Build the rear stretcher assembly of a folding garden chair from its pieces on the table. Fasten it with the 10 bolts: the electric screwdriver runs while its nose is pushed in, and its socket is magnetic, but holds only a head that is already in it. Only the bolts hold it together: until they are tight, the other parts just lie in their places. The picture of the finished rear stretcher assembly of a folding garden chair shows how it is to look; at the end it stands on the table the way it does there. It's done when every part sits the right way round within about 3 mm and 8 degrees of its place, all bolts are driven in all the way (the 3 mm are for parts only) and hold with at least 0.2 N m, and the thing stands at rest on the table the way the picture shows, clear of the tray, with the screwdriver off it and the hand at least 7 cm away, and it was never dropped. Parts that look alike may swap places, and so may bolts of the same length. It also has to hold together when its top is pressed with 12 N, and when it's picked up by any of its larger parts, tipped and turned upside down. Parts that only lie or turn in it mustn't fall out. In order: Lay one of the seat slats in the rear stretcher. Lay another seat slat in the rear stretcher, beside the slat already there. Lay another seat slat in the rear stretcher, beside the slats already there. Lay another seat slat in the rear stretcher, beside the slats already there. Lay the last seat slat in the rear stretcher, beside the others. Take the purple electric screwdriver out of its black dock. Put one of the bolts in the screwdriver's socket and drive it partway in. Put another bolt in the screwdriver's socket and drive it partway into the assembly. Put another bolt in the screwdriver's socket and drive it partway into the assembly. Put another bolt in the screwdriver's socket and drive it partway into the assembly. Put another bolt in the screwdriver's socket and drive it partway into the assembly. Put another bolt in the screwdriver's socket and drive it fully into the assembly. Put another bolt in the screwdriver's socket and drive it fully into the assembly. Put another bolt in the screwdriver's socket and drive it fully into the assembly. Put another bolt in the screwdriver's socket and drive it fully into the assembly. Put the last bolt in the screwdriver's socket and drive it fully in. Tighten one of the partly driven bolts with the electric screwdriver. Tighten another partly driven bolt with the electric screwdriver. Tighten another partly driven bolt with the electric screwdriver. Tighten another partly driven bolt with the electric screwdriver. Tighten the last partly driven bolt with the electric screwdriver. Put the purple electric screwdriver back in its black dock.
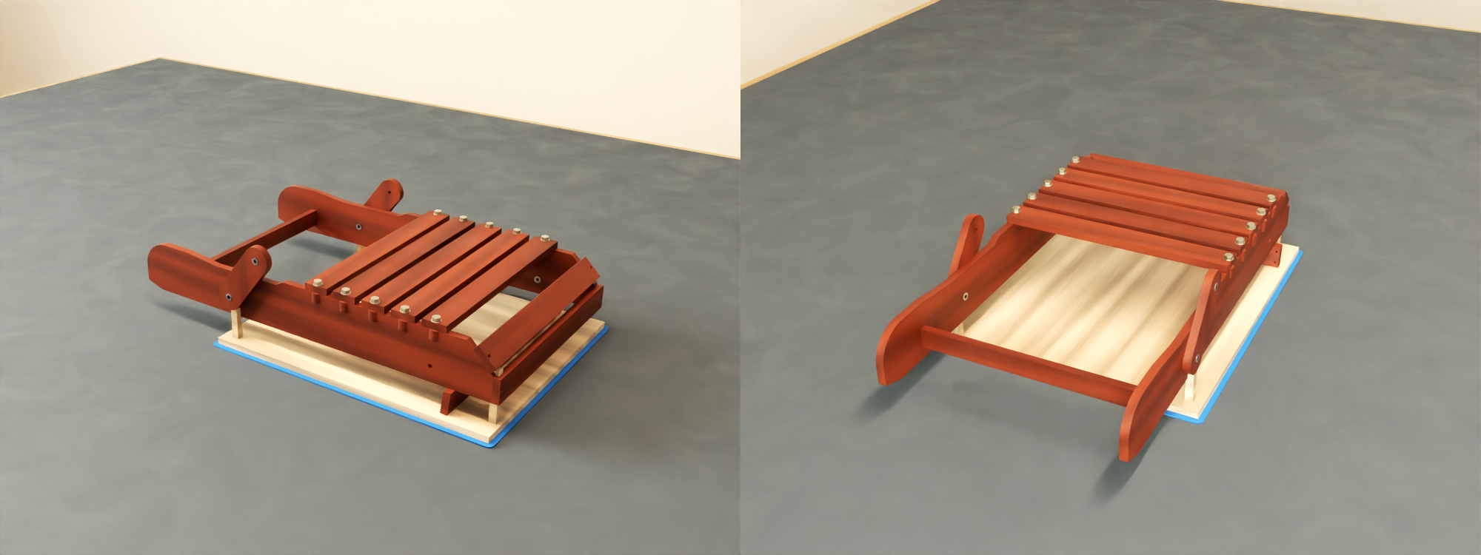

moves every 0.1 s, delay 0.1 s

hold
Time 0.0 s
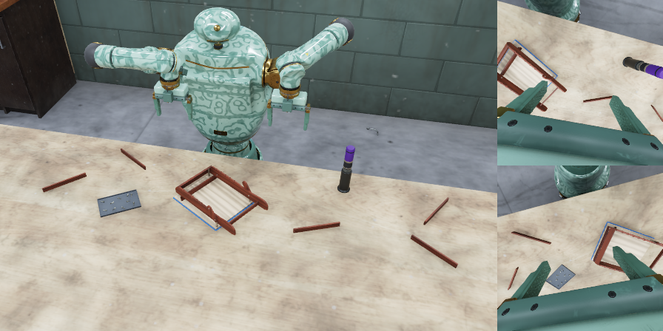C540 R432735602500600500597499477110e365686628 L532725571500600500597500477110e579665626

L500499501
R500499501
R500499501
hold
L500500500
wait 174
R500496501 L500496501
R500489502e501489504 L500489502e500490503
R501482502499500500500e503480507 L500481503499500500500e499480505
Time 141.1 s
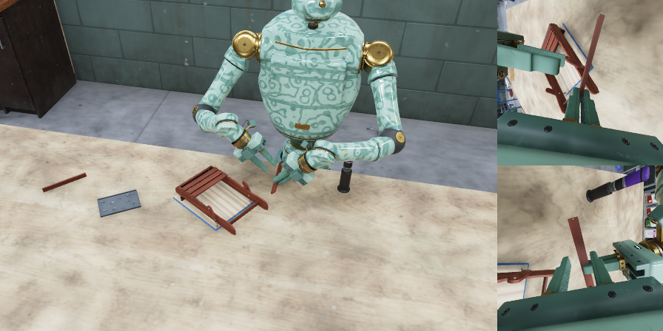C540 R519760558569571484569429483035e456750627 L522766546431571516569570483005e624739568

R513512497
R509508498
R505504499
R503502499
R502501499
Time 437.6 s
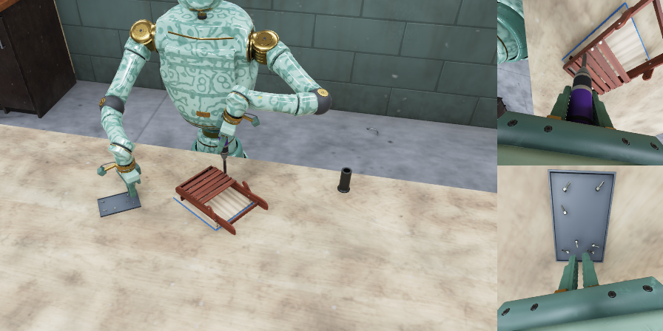C540 R391793559500600501442499581010e367741628 L473751577466594504485499401032e561714593

hold
hold
hold
hold
L500501500
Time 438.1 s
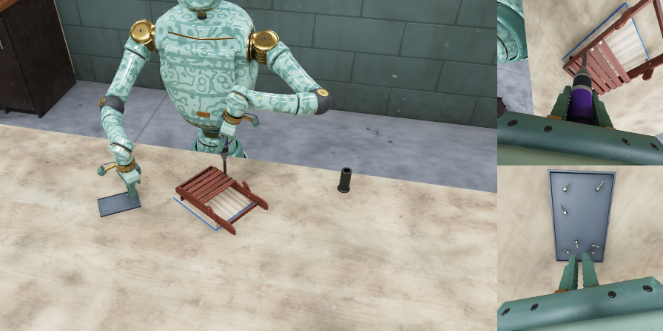C540 R391793559500600501442499581010e367741628 L473751577466594504485499401032e561714593

L500498500
L500498500500498500500
L500499500500495500500
L500497500500496500500
L501494500
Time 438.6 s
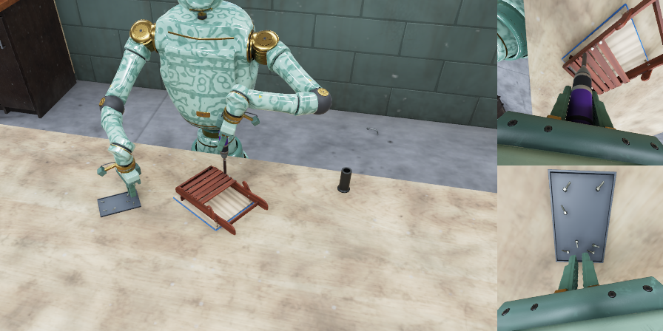C540 R391793559500600501442499581010e367741628 L473751577466594504489500401032e561714593

L501494500500501500500
L500496501500504500500
L499498501500505500500
hold
hold
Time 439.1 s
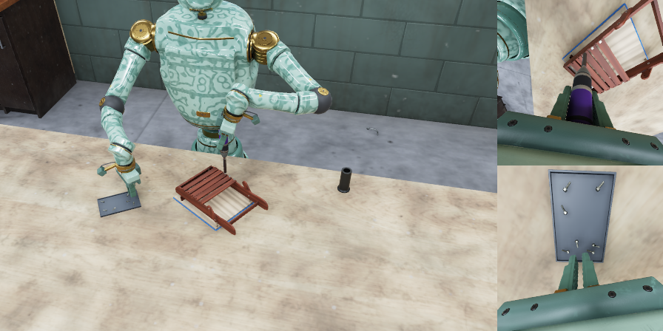C540 R391793559500600501442499581010e367741628 L473749577466594505486500401032e561713593

hold
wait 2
L501497501
L501487501
L500476501
L500476501
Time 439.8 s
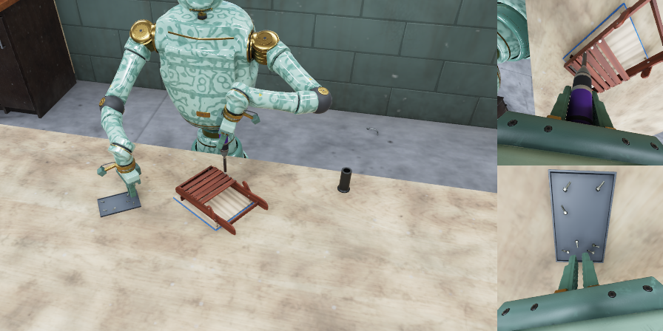C540 R391793559500600501442499581010e367741628 L474748577466594505485500401032e561712592

L499482501
L500490500
hold
hold
hold
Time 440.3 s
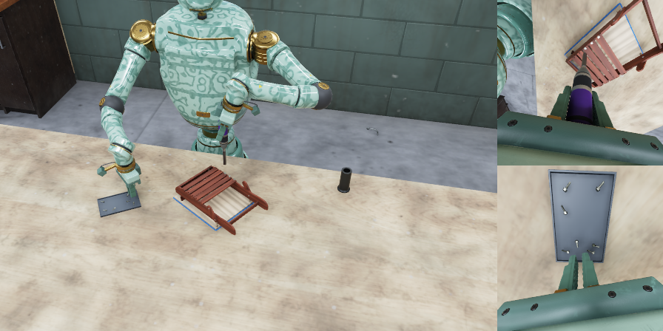C540 R391793559500600501442499581010e367741628 L473739577466594505485500401032e560707590

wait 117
R496502498500502500500
R490505494500507500500
R488507492499509500500
R490508493499508500500
R494508496500505500500
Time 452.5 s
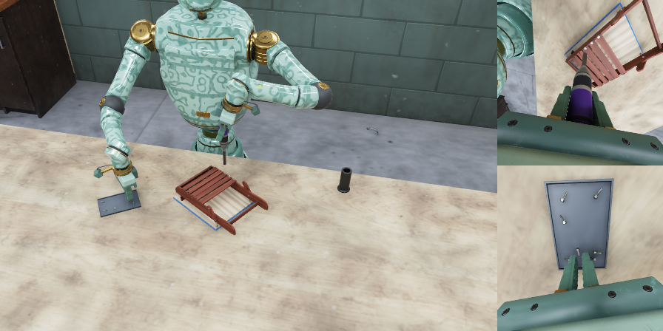C540 R387796557500600501449499586010e367740627 L473740577466594505485500401032e560707590

R498506499
R500504500
R500503501
R501502501
hold
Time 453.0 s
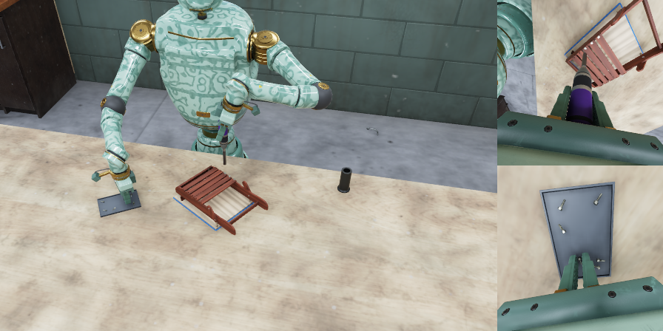C540 R386799556500600501453499588010e369740626 L473740577466594505485500401032e560707590

R500499500
R500499500499500500503
R500499500500500500503
R500499501500500500494
hold
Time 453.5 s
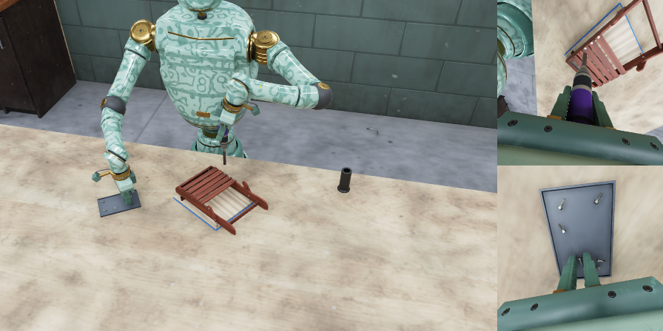C540 R386799556500600501453499588013e369740626 L473740577466594505485500401032e560707590

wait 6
R500500500
hold
hold
hold
R498500500
R495500499
